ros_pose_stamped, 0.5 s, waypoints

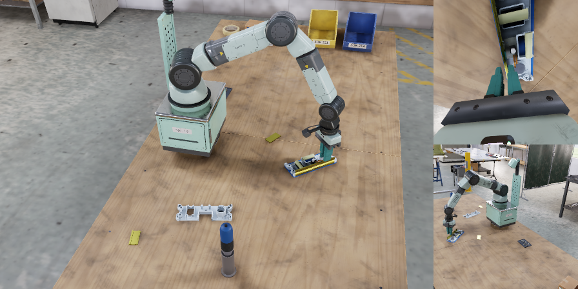R 523 -19 54, 1 0 -100, -63 78 -1, 14. Camera 523 -1309 1183, -24 72 -65, 96 27 -5
pose: {position: {x: 0.5232, y: -0.0191, z: 0.0537}, orientation: {x: -0.333, y: 0.943, z: -0.002, w: 0.004}}
gripper: {position: 0.0136}

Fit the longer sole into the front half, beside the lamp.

pose: {position: {x: 0.5230, y: -0.0201, z: 0.0622}, orientation: {x: -0.332, y: 0.943, z: -0.002, w: 0.002}}
